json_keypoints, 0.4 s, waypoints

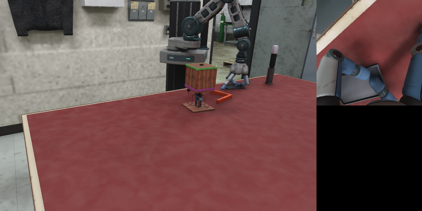R 232 409 749, -3 -3 -100, 60 80 -5, 5, tips 0 -12 125, 128 0 134, 0 13 127, -130 0 132. Base. Camera 1744 329 1169, -90 -25 -36, -27 96 2
{"arm": {"points": [236.4, 413.1, 869.0, 224.8, 399.1, 749.7, 240.0, 419.3, 748.5], "thumb": [0.0, -11.5, 125.1], "index": [128.4, 0.0, 133.7], "middle": [0.0, 12.8, 126.8], "ring": [-130.0, 0.0, 131.9]}, "base": [0.0, 0.0, 0.000]}

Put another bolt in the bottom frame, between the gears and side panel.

{"arm": {"points": [236.1, 412.3, 860.9, 226.9, 399.7, 741.5, 238.3, 416.1, 740.6], "thumb": [0.0, -6.9, 127.2], "index": [123.7, 0.0, 138.4], "middle": [0.0, 6.4, 127.1], "ring": [-123.4, 0.0, 138.5]}, "base": [-0.2, 0.0, 0.000]}
